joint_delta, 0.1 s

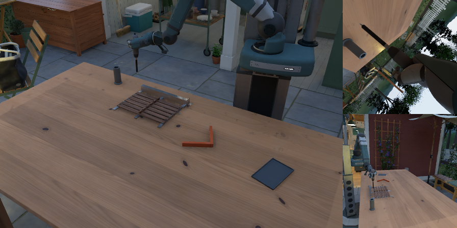R joints 89 46 109 -54 -90, 35 -682 276, -59 -79 -15, 81 -58 -11, 0, tips 35 62 104, 20 36 69, 5 35 71. Torso joints 711. Base. Camera 1469 41 880, -79 -28 -55, -32 95 -1

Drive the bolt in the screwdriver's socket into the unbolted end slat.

R499548499456500500t500503499i500510489m500507482
